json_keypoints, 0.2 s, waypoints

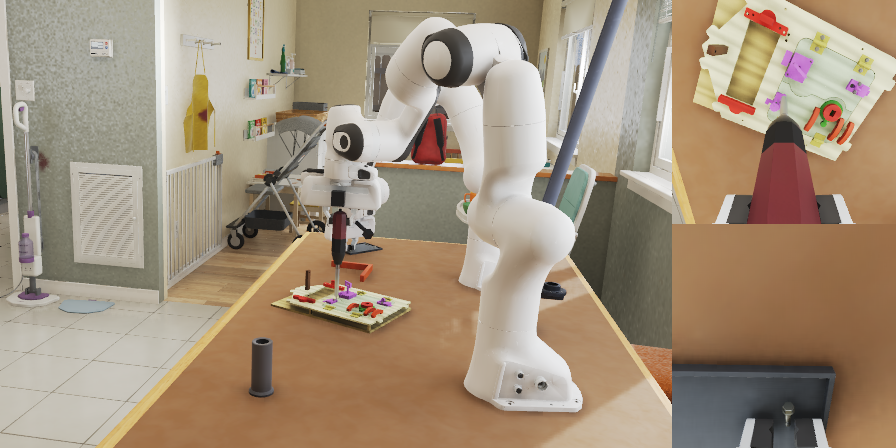R 504 -594 18, 1 0 -100, 66 75 0, 12. L 450 5 240, 0 -2 -100, -100 0 0, 34. Camera 208 1623 590, 15 -96 -22, -99 -16 4
{"right": {"points": [502.5, -594.1, 137.7, 492.9, -606.3, 17.6, 514.2, -582.2, 17.8]}, "left": {"points": [450.1, 7.4, 360.2, 423.4, 5.5, 240.1, 477.5, 5.4, 240.3]}}

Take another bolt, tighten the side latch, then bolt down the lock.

{"right": {"points": [502.3, -593.1, 136.7, 492.7, -605.3, 16.6, 514.0, -581.2, 16.8]}, "left": {"points": [450.4, 7.3, 361.4, 440.4, 5.6, 241.4, 460.4, 5.6, 241.4]}}
